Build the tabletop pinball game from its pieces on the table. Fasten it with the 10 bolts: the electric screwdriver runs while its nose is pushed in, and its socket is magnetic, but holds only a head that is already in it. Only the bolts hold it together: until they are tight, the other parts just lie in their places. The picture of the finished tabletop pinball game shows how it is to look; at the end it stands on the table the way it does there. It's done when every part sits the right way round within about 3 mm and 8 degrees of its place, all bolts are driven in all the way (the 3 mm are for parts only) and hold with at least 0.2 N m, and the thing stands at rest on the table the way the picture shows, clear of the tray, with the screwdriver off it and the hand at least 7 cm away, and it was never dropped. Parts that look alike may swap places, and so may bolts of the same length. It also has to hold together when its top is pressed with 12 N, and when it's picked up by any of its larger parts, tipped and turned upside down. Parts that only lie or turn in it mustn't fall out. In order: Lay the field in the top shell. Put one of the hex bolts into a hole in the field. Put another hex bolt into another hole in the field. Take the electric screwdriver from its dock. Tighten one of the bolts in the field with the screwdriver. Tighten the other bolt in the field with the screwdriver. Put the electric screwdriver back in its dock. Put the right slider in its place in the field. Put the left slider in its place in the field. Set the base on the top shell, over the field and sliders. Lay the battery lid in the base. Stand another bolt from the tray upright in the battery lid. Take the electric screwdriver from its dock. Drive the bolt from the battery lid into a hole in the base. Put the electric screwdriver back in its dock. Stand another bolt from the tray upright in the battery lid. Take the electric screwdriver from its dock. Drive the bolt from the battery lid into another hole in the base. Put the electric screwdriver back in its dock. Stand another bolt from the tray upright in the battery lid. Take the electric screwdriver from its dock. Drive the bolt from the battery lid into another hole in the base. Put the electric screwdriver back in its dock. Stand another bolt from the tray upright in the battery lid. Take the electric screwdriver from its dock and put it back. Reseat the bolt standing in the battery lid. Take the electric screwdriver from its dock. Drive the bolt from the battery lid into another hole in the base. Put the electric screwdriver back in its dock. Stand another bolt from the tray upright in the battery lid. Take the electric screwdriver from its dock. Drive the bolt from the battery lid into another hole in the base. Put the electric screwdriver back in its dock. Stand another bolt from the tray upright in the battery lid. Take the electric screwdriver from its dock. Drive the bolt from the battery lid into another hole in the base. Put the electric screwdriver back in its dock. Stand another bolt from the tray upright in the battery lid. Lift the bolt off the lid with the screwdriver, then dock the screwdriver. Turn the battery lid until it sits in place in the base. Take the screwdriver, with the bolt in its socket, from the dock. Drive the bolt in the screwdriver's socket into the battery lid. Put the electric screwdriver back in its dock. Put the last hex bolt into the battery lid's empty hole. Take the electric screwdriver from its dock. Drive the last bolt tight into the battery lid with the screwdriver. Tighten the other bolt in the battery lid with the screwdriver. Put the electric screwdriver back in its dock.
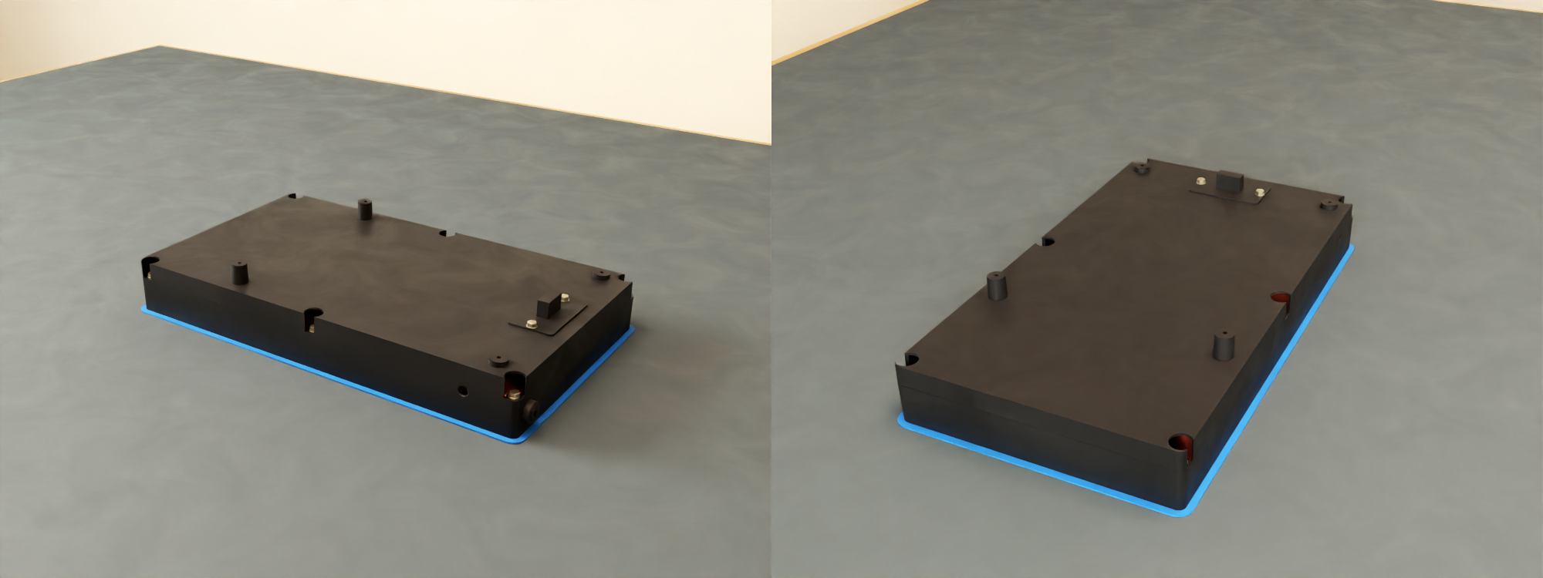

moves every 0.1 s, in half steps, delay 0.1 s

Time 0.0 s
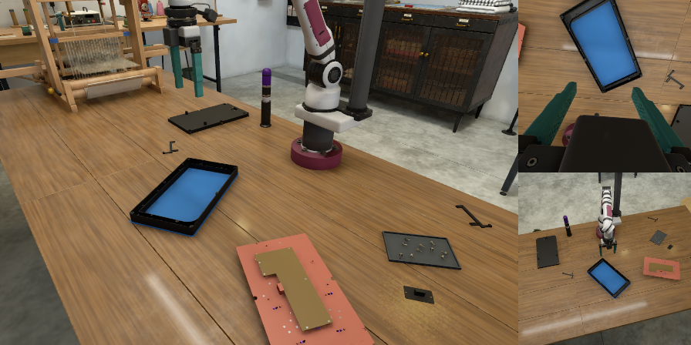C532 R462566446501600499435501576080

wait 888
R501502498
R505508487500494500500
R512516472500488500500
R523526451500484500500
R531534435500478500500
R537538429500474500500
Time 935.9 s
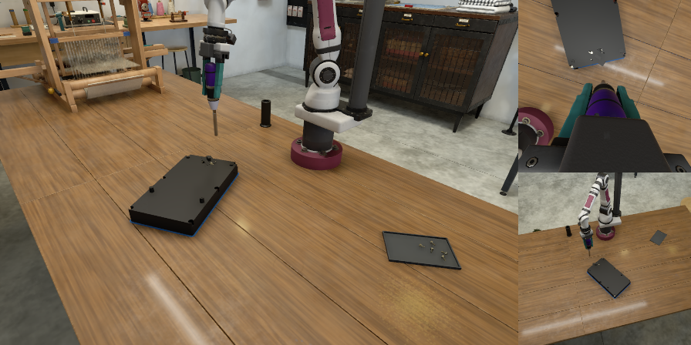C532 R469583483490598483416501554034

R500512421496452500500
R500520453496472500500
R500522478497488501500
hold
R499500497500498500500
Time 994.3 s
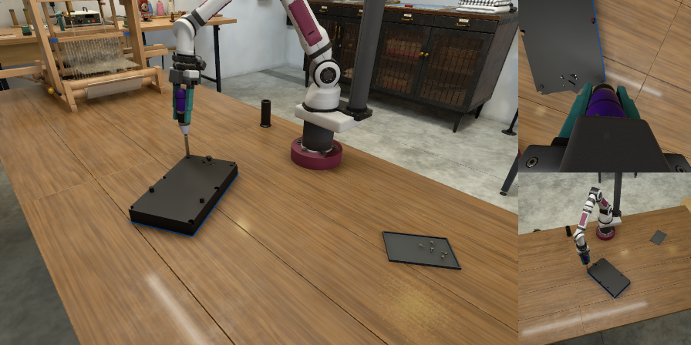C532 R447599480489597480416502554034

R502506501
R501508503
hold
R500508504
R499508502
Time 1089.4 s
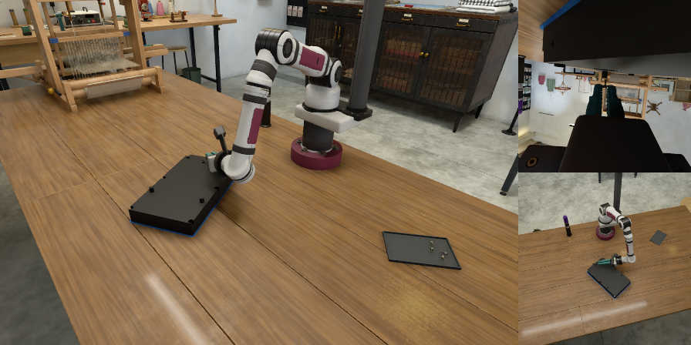C532 R467621468462532587408500460006

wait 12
R500504500
R501508498
R501510498
R502510501
R500508500
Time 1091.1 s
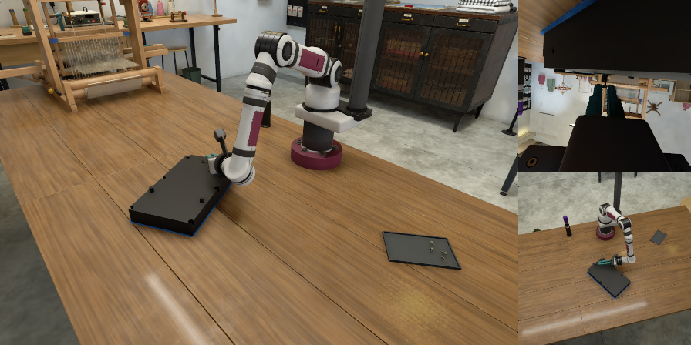C532 R468623468462532587408500460006

hold
R500504500
hold
R501502498
R502500496
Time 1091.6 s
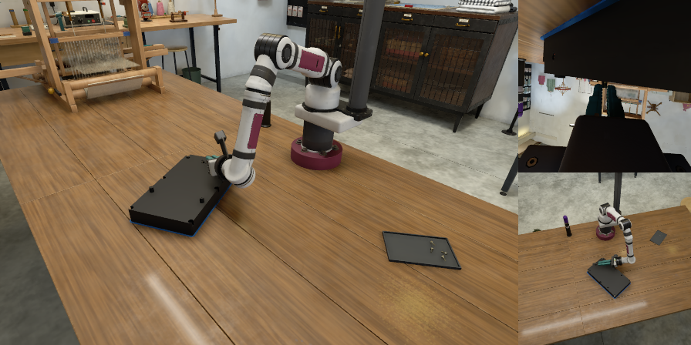C532 R468624468462532587408500460006

R503498499
R501498503
R498500504
R496500500
hold
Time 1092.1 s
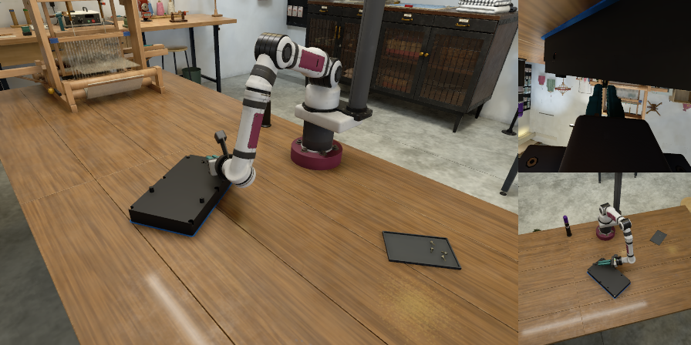C532 R468624468462532587408500460006

R499500497
hold
R502502501
hold
R502502501
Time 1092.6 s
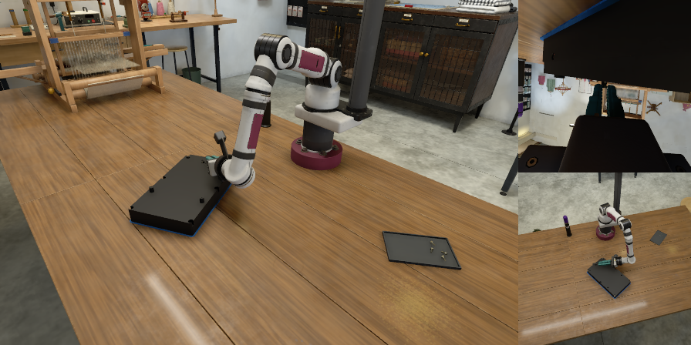C532 R468624468462532587408500460006

hold
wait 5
R499502502
R499504502
R499504502
R499506502
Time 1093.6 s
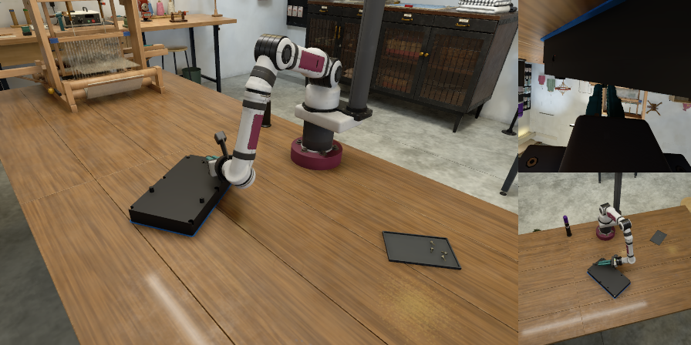C532 R468624468462532587408500460006

R499506502500500500515
R499506502500500500504
hold
hold
hold
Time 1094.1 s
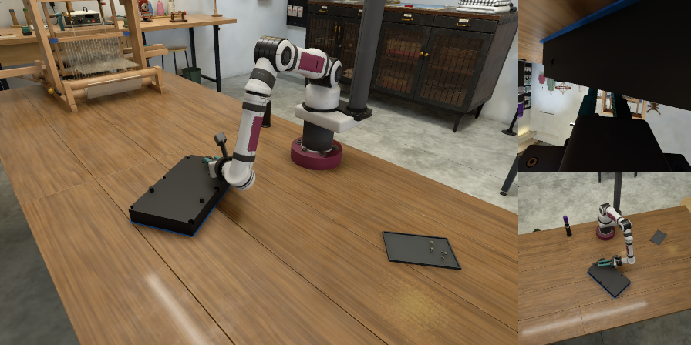C532 R468625468462531587408500460012

hold
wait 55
R501498498
R503492490
R507482481
R509462482498500499500
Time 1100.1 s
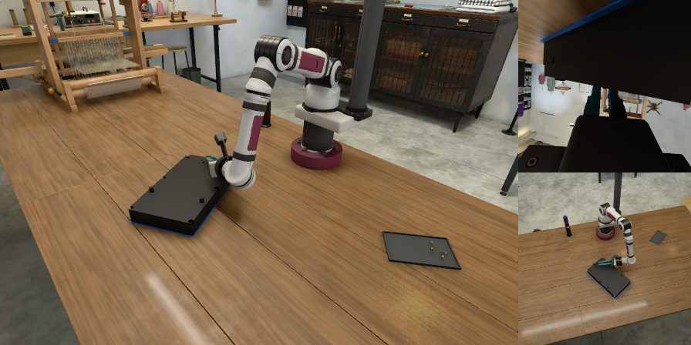C532 R468624467462532587408500460010

R511444492497504501540
R516446522488524505540
R520458553477546510540
R523466568472556515532
R527468570474558516500
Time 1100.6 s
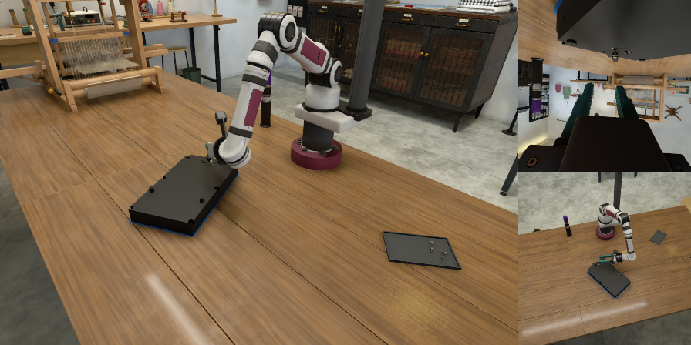C532 R472612471476540588403493476038

R530468569473558518500
R534470569475558519500
R533466571476560521500
R531462570477560522500
R534464569479560523500
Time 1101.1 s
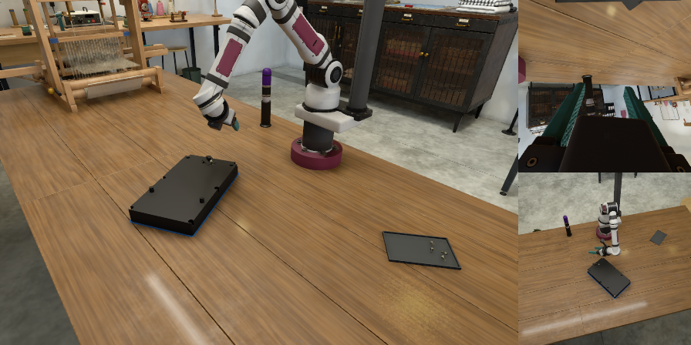C532 R480604490513561578408477533056

R536470566481558524500
R536472566482558527500
R538470567484558528500
R539470565486558527500
R539470565488558528500
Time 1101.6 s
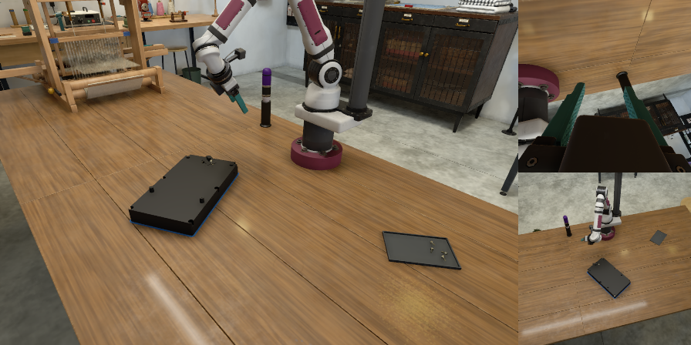C532 R491595508531580551447471579056

R536472566489558530500
R533476567492558529500
R536480566492558529500
R537482564493558530500
R537486564498556530500
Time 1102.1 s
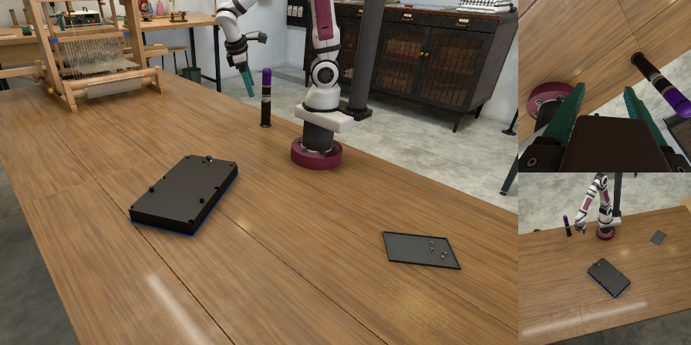C532 R501589526526594523504475597056

R538490567500558531500
R537492568501558532500
R536496570504558531500
R536504575505558530500
R533510575507556530500
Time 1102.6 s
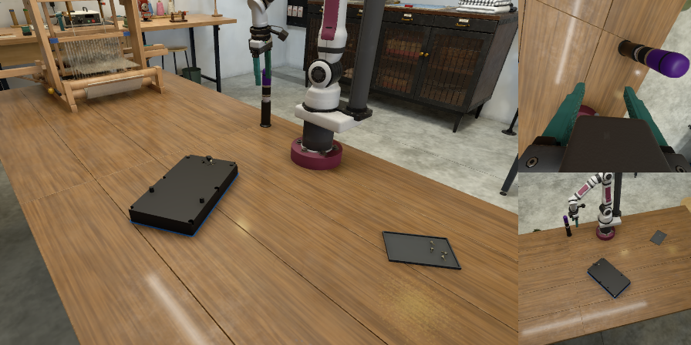C532 R511586543505599512559488580056

R525522574507548526500
R513532572508538520500
R498542560506522510500
R489548544
R485548533
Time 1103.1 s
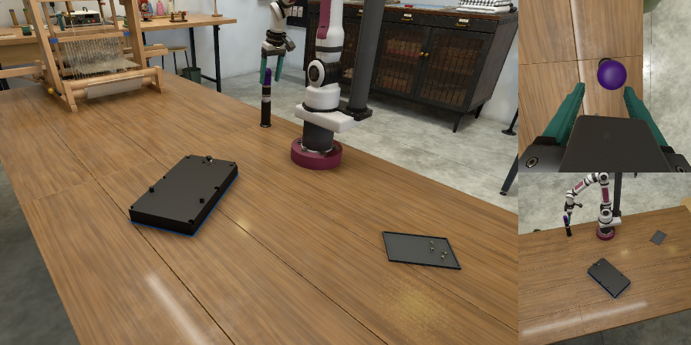C532 R516594561489598516586502551056

R487542525
R489534517
R492528512
R497516505
R499506502502500501460
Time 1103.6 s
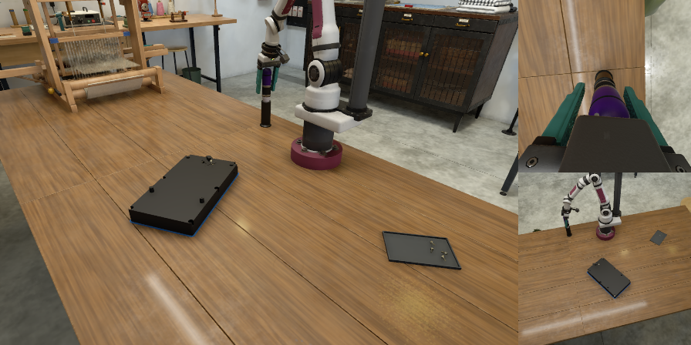C532 R513604567489598517586501550056

R500500500502500501460
R500500500500500500460
hold
R500500500500500500460
hold
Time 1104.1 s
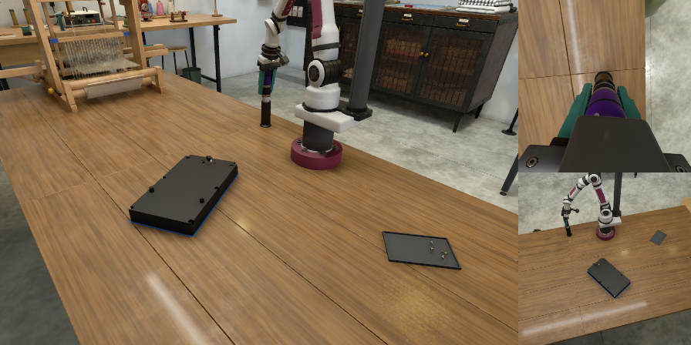C532 R513605568489598517586500551034

hold
hold
hold
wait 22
R498496499
R497482496
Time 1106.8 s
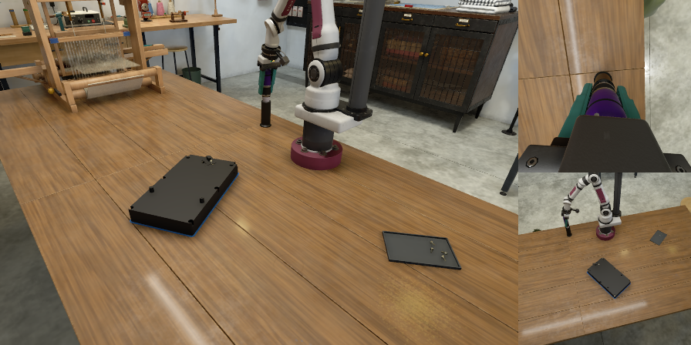C532 R513605568490598518586500551034

R497462496
R500440500
R501426503
R500420504
R500420504
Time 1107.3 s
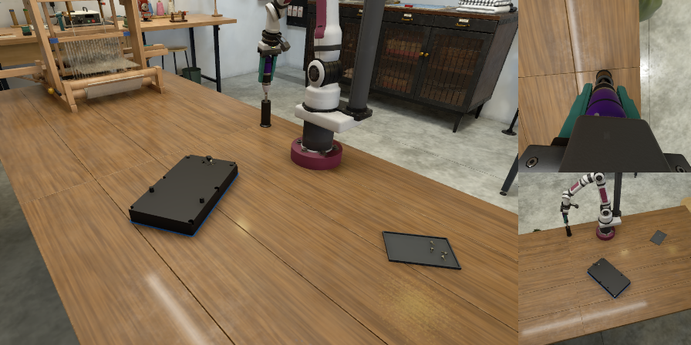C532 R513591567489598517586501551034

R498424504
R496432500
R490440493500492500500
R479452480500480500500
R457478458499460502500
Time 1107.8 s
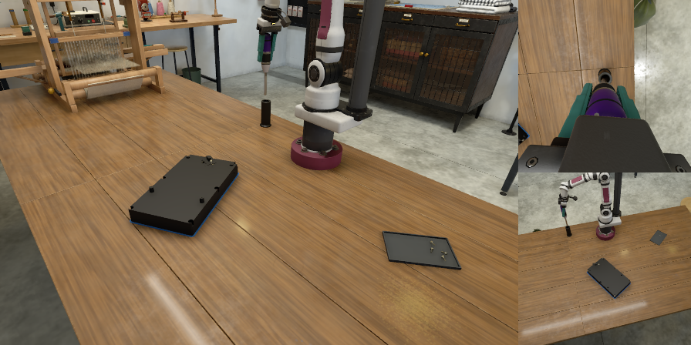C532 R511573566488598517584501554034

R437500439499444502500
R432510427499438502500
R436512420499436502500
R438512414499436502500
R443514410497436501500
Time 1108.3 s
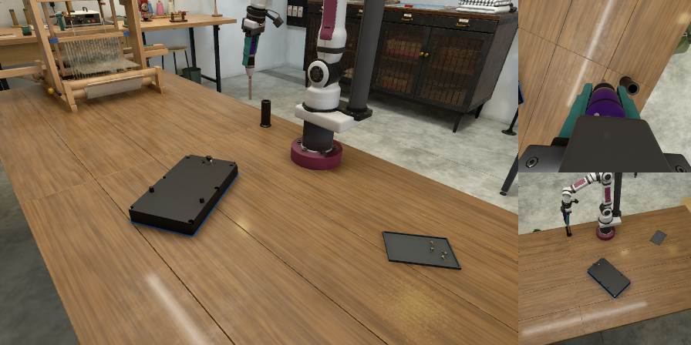C532 R495574549481598509545500589034

R445514409497436501500
R448512408497438501500
R450510409497438501500
R454508411497438501500
R461508410497438501500
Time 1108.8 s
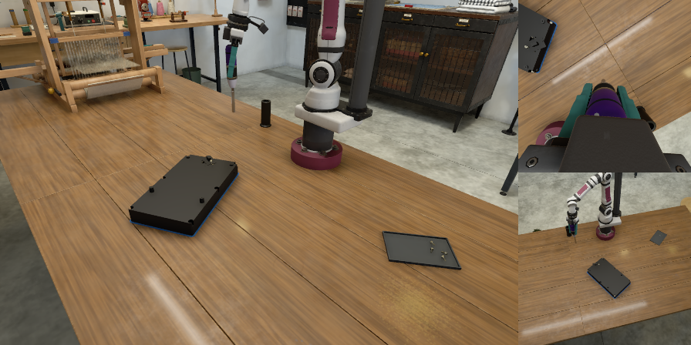C532 R480578524480598497488500599034

R467508407497438501500
R472508402496438503500
R477510400496440503500
R479512401497440501500
R481514401497438501500
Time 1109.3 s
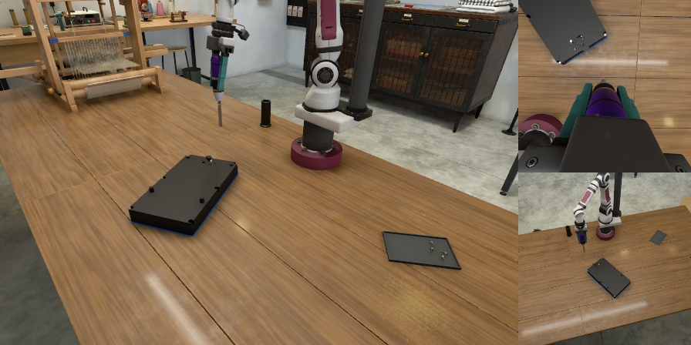C532 R471581498485598486437501577034

R484514400497438501500
R489514400497440501500
R496512403497442501500
R504512414497448501500
R504518444497466501500
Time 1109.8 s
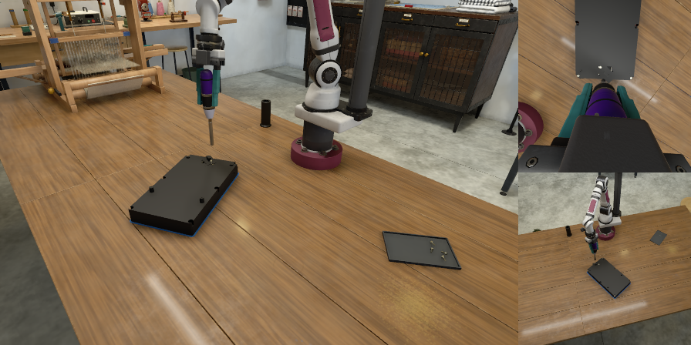C532 R468585471495598480405501532034

R502522474497484501500
R500514491500494500500
hold
hold
hold
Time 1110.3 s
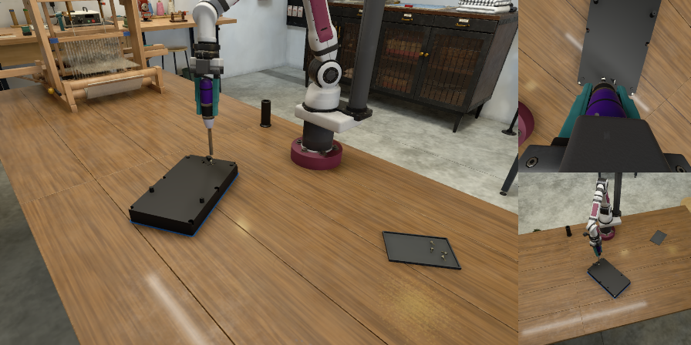C532 R468589466497598480402501520034

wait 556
R500496509500504500500
R499494529500516500500
R499490554500530500500
R500484579500546500500
R503482594500556500500
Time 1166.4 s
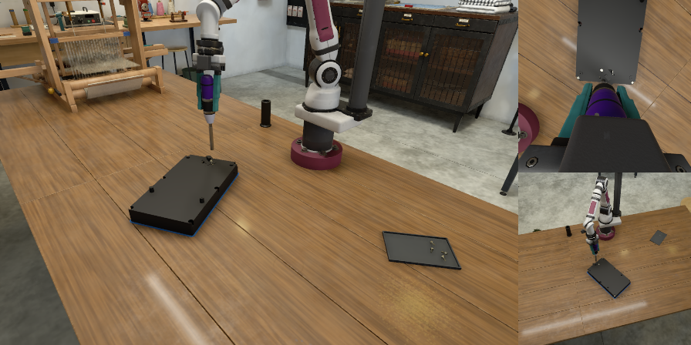C532 R468587474493598479407501536034

R508482603503562499500
R513484606503564499500
R517486608503564499500
R522486606503564499500
R528486602503564499500
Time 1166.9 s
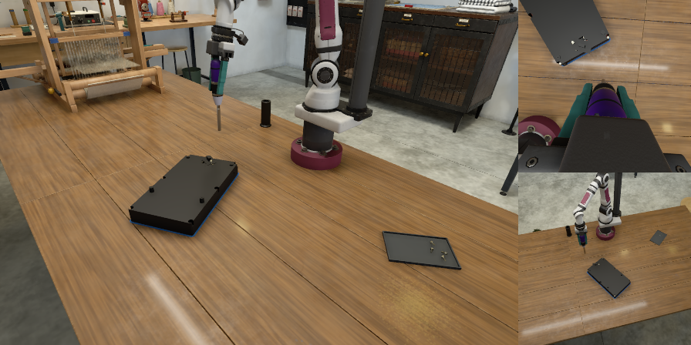C532 R472583503483597486442502582034

R532486600503564499500
R535484599502564496500
R540482597502564496500
R545482597503564499500
R550482595503564499500
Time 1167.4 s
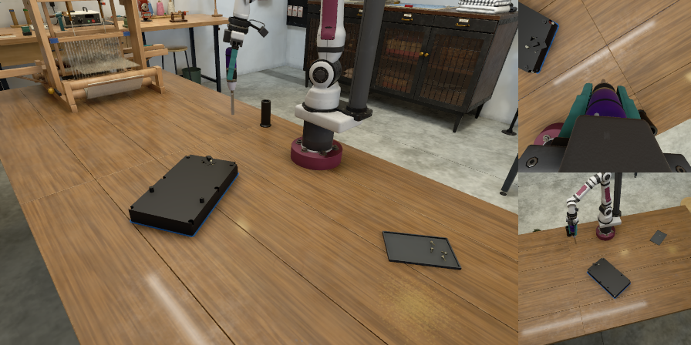C532 R482579530478598498498502600034

R557482590501566498500
R561478587501566498500
R564476587504566497500
R567478584502566496500
R571482581502568496500
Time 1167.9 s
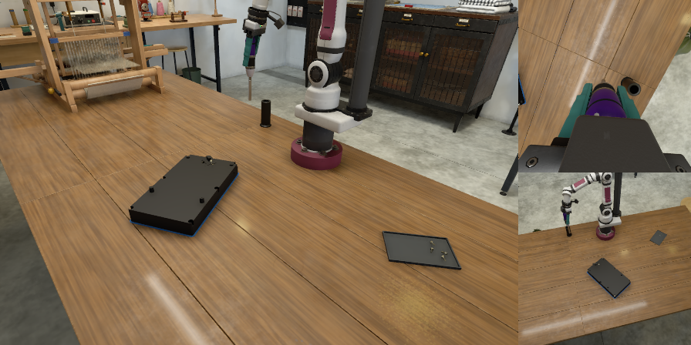C532 R499574553481598510556502583034

R567494570501562498500
R557506556503552499500
R538526535504534497500
R520548515501516498500
R505564503
